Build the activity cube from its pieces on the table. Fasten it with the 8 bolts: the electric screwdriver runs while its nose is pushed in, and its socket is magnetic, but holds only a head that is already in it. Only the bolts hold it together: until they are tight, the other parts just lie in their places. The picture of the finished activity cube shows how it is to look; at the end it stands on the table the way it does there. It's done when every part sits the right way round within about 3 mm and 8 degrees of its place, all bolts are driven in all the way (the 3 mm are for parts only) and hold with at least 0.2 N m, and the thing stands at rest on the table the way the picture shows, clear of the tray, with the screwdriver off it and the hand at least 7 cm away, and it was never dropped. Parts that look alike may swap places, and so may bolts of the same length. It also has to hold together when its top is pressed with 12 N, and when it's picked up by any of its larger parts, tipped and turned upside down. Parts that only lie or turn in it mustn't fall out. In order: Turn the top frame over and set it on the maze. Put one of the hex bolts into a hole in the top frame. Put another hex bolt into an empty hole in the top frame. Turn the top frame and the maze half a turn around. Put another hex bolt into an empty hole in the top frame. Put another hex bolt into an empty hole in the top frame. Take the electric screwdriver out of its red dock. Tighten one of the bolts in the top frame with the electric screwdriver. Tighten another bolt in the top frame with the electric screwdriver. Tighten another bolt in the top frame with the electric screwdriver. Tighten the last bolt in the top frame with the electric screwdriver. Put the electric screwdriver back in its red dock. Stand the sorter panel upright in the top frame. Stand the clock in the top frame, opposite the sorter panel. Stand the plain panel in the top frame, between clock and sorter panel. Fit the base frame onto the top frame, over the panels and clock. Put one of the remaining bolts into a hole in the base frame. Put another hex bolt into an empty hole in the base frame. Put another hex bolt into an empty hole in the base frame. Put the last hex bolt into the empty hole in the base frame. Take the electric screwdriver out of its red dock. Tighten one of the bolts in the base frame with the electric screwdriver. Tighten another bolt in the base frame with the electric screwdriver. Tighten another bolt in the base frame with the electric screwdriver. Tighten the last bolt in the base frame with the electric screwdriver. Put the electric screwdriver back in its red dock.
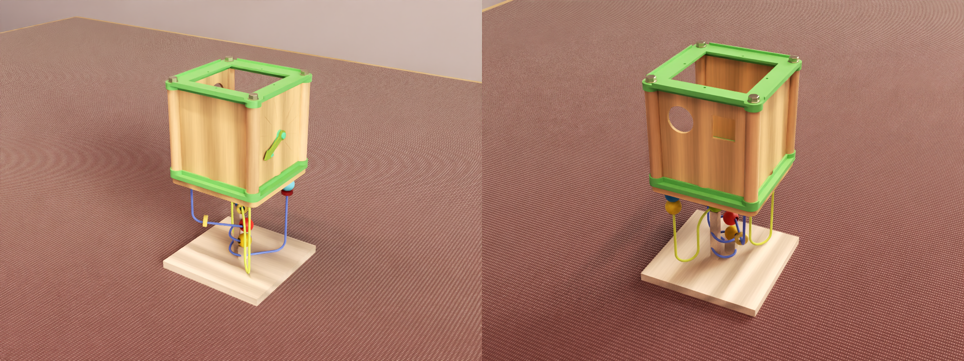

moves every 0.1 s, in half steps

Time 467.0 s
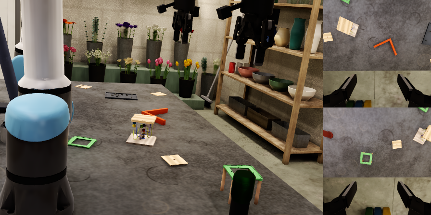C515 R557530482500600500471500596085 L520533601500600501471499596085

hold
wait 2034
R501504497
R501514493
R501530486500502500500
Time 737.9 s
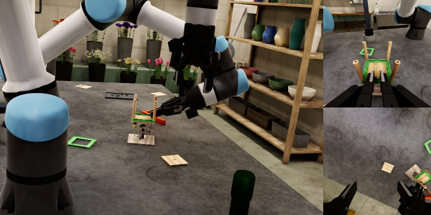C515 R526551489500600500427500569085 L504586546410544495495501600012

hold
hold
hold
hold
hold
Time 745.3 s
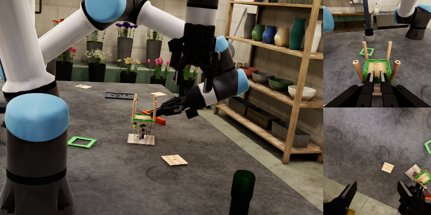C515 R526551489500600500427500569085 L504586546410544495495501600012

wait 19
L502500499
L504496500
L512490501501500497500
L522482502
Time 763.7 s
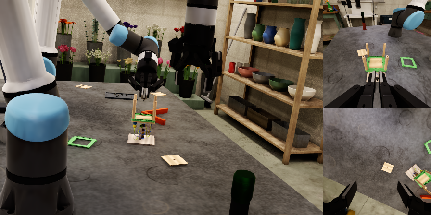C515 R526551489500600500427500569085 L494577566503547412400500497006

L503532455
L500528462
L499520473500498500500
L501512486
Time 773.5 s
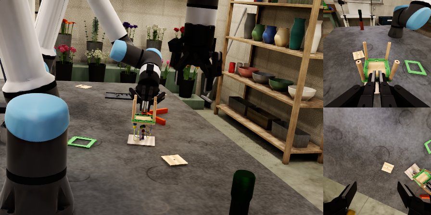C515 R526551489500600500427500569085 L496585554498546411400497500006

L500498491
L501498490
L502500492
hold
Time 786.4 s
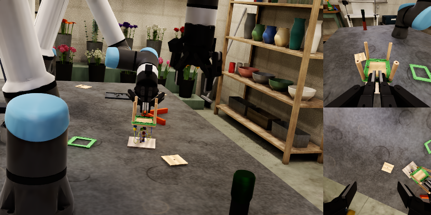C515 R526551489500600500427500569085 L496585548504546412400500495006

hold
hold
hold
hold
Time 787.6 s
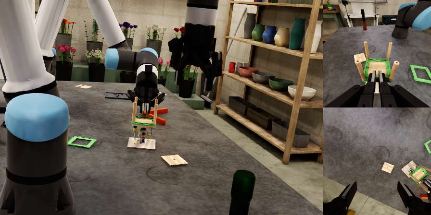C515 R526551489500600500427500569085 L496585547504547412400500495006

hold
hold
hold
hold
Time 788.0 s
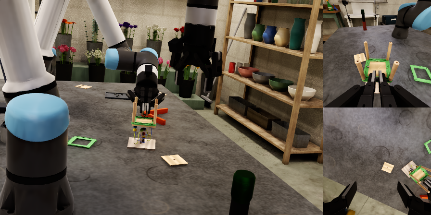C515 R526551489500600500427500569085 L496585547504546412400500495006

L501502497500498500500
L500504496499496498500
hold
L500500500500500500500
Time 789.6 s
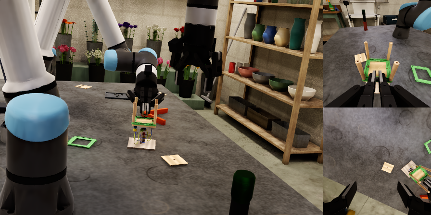C515 R526551489500600500427500569085 L496585546506546412400500494006

hold
hold
hold
hold
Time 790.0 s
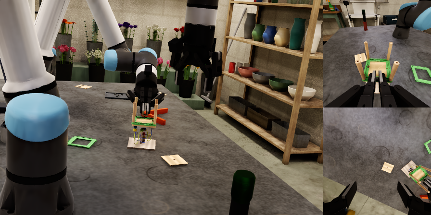C515 R526551489500600500427500569085 L496585546506546412400500494006

hold
hold
hold
hold
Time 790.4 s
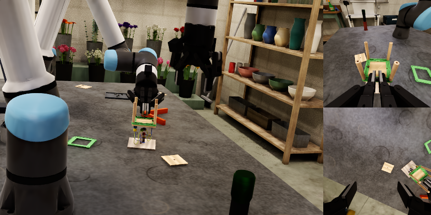C515 R526551489500600500427500569085 L496585546506546412400500494006

hold
hold
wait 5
L499500498500498500500
L500498496
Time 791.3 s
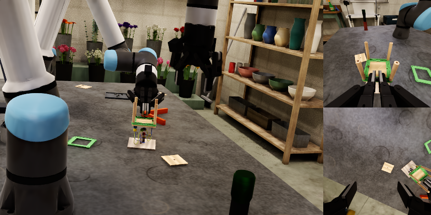C515 R526551489500600500427500569085 L496585546506547412400500493006

L500496496
L501498493
L500500491
L500500491
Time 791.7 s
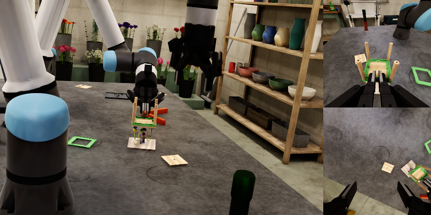C515 R526551489500600500427500569085 L496584545507547412400500493006

L501500493
hold
hold
hold
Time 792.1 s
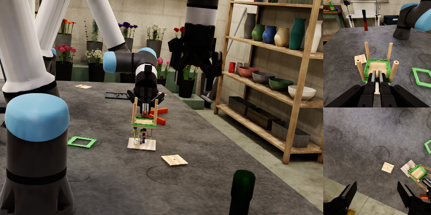C515 R526551489500600500427500569085 L496584544507546412400500493006

hold
hold
hold
hold
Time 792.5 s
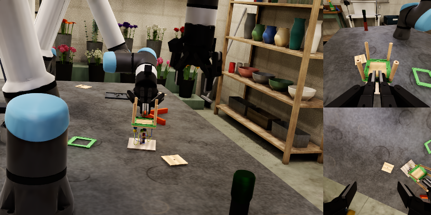C515 R526551489500600500427500569085 L496584544507546412400500493006

hold
hold
hold
hold
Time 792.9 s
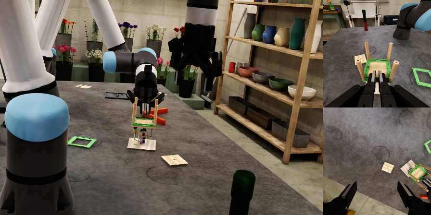C515 R526551489500600500427500569085 L496584544507546412400500493006

hold
hold
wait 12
L501498497
L502498495
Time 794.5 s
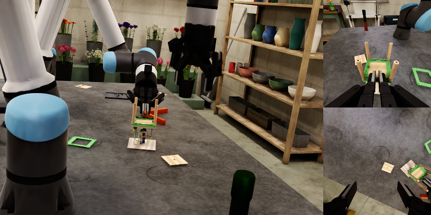C515 R526551489500600500427500569085 L496584544507546412400500493006

L501500493499498498500
L499502494
L500502496499498498500
L500502496
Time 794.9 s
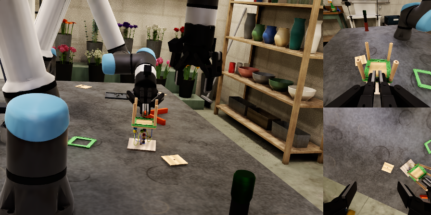C515 R526551489500600500427500569085 L496584543508546412400501492006

hold
L502500499
hold
hold
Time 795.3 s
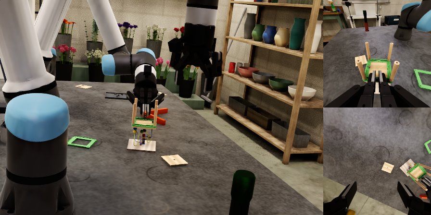C515 R526551489500600500427500569085 L497584542508546412400502491006

hold
hold
L500500500501502502500
L500502500499506503500
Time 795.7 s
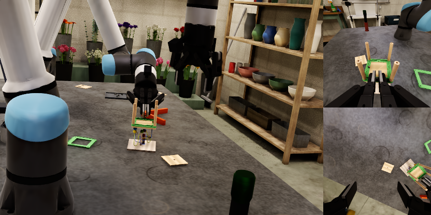C515 R526551489500600500427500569085 L497584542508546412400501492006

hold
L500502500
L500502500
hold
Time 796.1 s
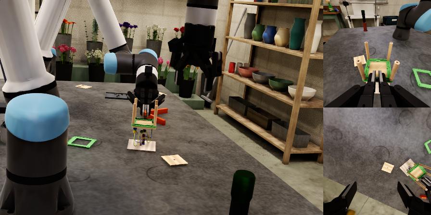C515 R526551489500600500427500569085 L497585543505546411400500494006

L499504498
hold
L501502497
hold
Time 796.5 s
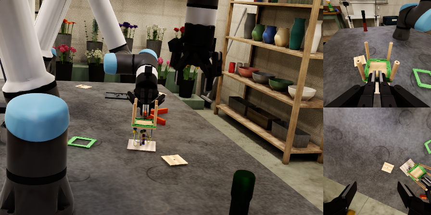C515 R526551489500600500427500569085 L497585542506546411400500494006

L500502496
hold
hold
hold
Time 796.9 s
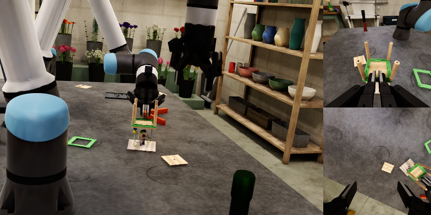C515 R526551489500600500427500569085 L497585542506546411400500494006

hold
L500504496
L501502497
L499502498
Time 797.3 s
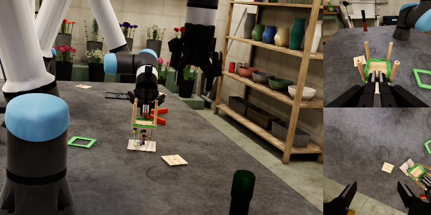C515 R526551489500600500427500569085 L497585542506546411400500494006

hold
L500502500
hold
hold
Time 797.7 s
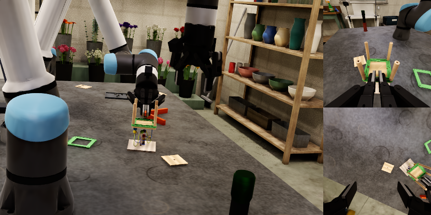C515 R526551489500600500427500569085 L497585542506546411400500494006

hold
hold
hold
hold
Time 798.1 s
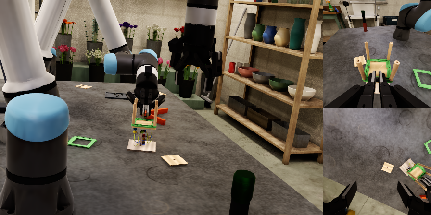C515 R526551489500600500427500569085 L497585542506546411400500494006

hold
hold
hold
hold
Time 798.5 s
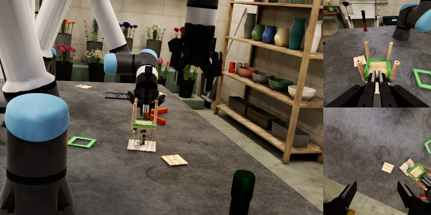C515 R526551489500600500427500569085 L497585542506546411400500494006

hold
hold
hold
hold
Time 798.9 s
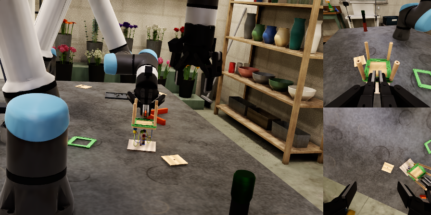C515 R526551489500600500427500569085 L497585542506546411400500494006

hold
hold
hold
hold
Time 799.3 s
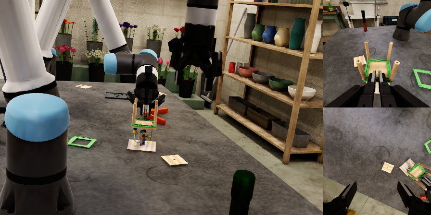C515 R526551489500600500427500569085 L497585542506546411400500494006

hold
hold
hold
hold
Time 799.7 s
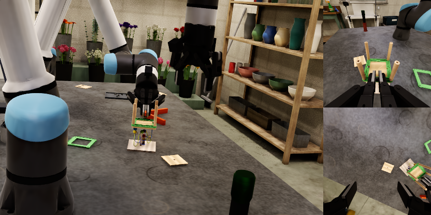C515 R526551489500600500427500569085 L497585542506546411400500494006

hold
hold
hold
hold
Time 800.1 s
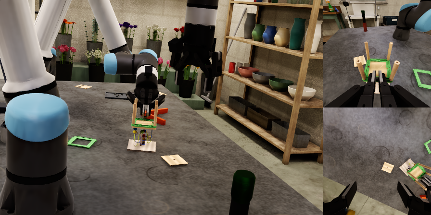C515 R526551489500600500427500569085 L497585542506546411400500494006

hold
L499500498
hold
L499498494
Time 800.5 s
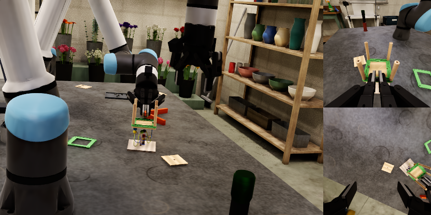C515 R526551489500600500427500569085 L497585542506546411400500494006

L499498489
L499500489
hold
hold
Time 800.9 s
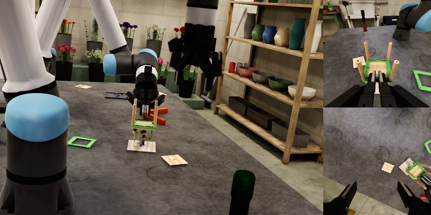C515 R526551489500600500427500569085 L496585540505546411400500494006

hold
hold
hold
hold
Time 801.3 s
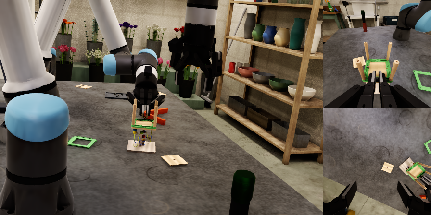C515 R526551489500600500427500569085 L496585540506546411400500494006

hold
hold
hold
hold
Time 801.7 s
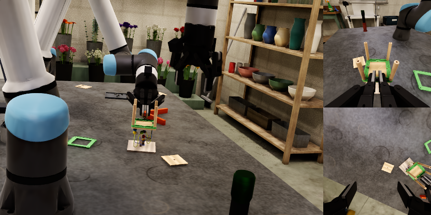C515 R526551489500600500427500569085 L496585540506546411400500494006

hold
hold
hold
hold
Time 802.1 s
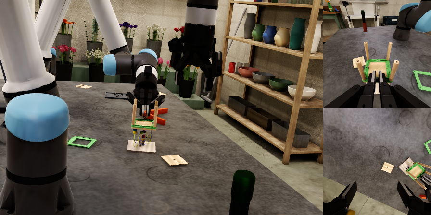C515 R526551489500600500427500569085 L496585540506546411400500494006

hold
hold
hold
hold
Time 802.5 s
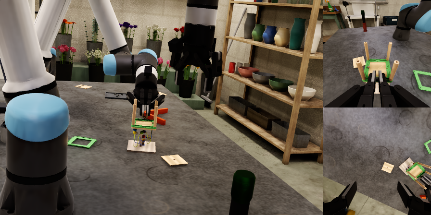C515 R526551489500600500427500569085 L496585540506546411400500494006

hold
hold
hold
hold
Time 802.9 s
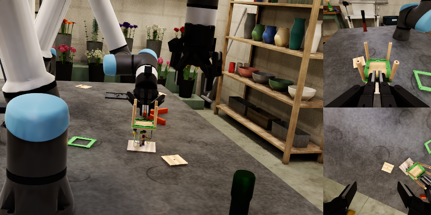C515 R526551489500600500427500569085 L496585540506546411400500494006

hold
hold
hold
hold
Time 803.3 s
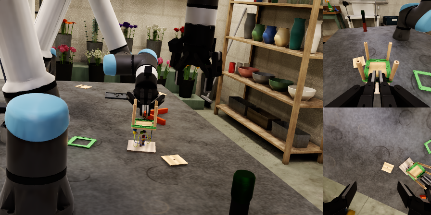C515 R526551489500600500427500569085 L496585540506546411400500494006

L501500497
hold
L500500496500502500500
L501502493
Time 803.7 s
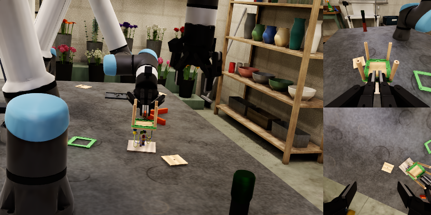C515 R526551489500600500427500569085 L496585540505546411400500494006

L501502493
L499502494
hold
hold
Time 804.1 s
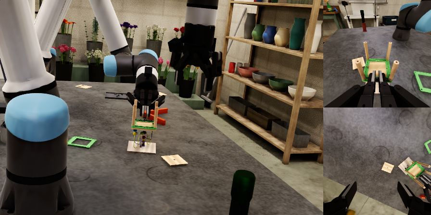C515 R526551489500600500427500569085 L496585539505546411400500495006

hold
hold
hold
hold
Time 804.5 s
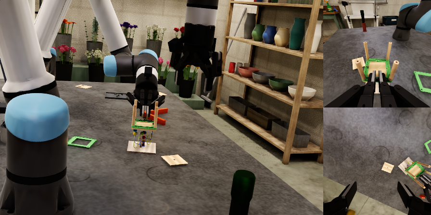C515 R526551489500600500427500569085 L496585539505546411400500495006

L501502497
L501504497501502502500
L501504497501504502500
L501506497
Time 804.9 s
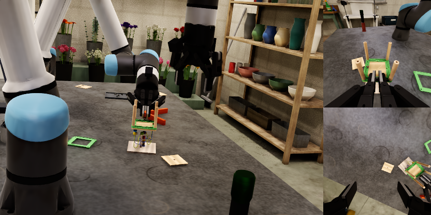C515 R526551489500600500427500569085 L497585538503546411400500496006

hold
L500500500
hold
hold
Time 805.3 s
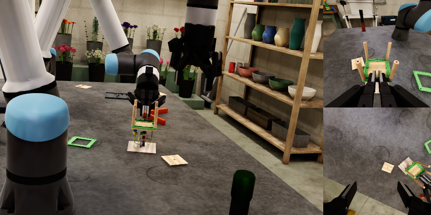C515 R526551489500600500427500569085 L497585539503546411400500497006

hold
hold
hold
hold
